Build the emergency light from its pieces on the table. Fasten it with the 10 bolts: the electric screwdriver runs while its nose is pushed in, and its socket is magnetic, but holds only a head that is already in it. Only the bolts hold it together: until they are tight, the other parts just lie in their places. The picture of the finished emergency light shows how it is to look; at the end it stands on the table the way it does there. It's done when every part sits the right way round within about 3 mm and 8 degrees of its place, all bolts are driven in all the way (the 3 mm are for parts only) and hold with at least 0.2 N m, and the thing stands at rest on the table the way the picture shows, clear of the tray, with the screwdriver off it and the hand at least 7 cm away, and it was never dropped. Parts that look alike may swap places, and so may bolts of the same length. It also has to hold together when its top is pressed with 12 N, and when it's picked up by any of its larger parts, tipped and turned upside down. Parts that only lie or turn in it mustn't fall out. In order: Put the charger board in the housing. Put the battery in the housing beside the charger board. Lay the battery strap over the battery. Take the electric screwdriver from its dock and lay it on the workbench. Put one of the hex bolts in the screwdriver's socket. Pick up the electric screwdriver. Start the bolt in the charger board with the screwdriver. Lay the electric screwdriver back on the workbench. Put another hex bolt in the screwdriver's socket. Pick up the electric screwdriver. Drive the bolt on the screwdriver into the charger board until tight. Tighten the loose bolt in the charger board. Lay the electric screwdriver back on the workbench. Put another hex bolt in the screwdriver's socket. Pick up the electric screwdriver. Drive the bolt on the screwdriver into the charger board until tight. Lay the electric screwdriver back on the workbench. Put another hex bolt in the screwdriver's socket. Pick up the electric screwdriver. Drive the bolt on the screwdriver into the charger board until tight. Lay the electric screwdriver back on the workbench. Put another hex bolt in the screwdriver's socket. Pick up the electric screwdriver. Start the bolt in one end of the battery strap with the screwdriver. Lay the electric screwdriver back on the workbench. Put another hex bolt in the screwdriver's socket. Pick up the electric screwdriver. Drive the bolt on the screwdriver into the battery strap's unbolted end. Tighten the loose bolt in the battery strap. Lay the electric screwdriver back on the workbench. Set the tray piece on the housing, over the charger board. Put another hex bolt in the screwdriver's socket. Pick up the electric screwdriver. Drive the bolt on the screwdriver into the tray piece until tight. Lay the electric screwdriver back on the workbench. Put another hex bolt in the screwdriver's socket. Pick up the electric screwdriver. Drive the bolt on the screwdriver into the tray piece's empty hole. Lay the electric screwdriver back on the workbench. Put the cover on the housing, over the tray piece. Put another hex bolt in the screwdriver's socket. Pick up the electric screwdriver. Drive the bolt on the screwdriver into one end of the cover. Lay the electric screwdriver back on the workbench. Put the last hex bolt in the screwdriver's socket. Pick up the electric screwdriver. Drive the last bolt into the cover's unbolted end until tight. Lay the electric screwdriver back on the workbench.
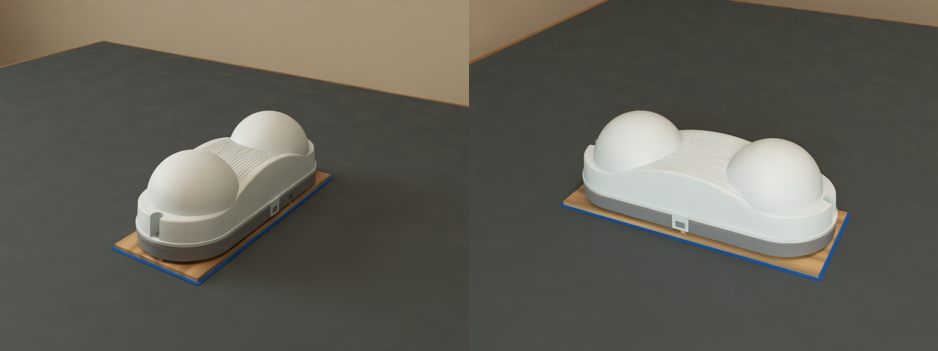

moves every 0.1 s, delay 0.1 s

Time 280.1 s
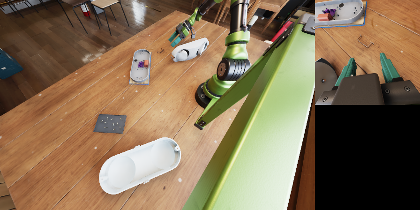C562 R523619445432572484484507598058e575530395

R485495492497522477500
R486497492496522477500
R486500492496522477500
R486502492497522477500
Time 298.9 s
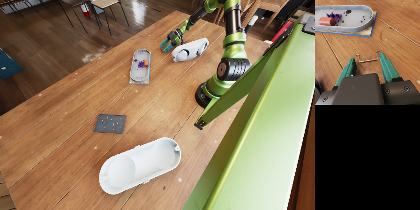C562 R508628440424560474467500594058e575541402

hold
R500500500
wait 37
R498502500500501500500
R496503500
R496503499
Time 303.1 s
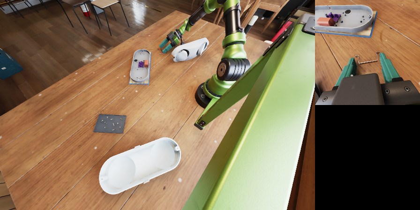C562 R507628440424560475468500595058e574541402

R497503499
hold
hold
R500500501500500500494
hold
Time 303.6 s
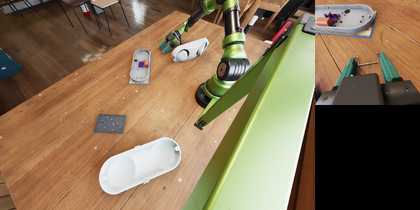C562 R506629440424560475468500595058e574542402

R500500500
hold
R500500500500500500494
hold
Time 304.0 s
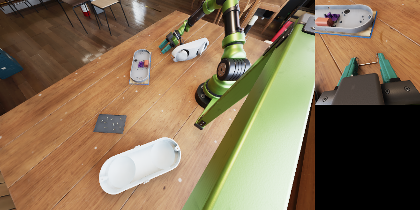C562 R506629440424560475468500595047e574542403

R500500500500500500494
hold
R500500500500500500494
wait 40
R500498500
R500494500
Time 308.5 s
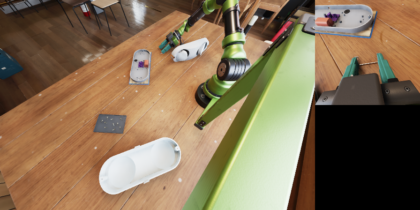C562 R506629440424560475468500595047e574542403

R500488499500500499500
R500483498500501498500
R497481495501501495500
R493482490501501490500
